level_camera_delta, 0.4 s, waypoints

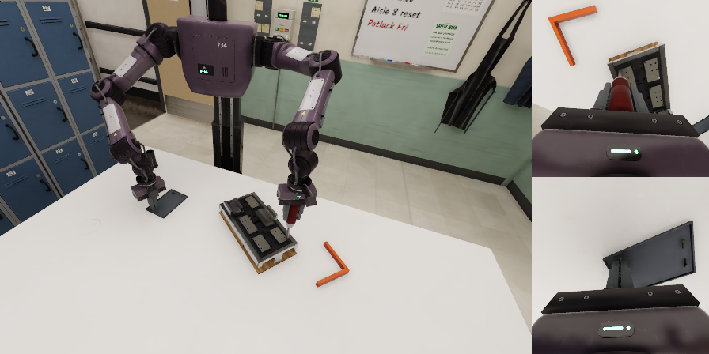R -399 738 711, 0 100 0, 70 0 71, 2. L 134 570 542, 0 100 -1, -99 0 -15, 33. Base. Camera 753, 5 61 79, 100 -9 0

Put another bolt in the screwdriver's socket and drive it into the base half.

R500500500500500500498 L501505501501500500490 B500500500
